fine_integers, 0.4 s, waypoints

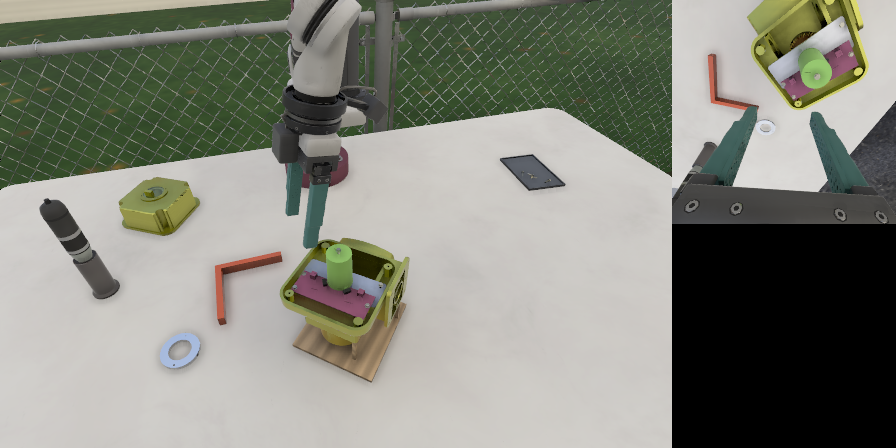R 481 -97 236, 3 -19 -98, 98 19 -1, 61. Camera 866 -125 561, -74 15 -65, 22 97 -4
48094,-9691,23645,19041,23075,-1971,6051

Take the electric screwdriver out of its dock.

42041,-22998,20914,21930,19520,-3464,6046
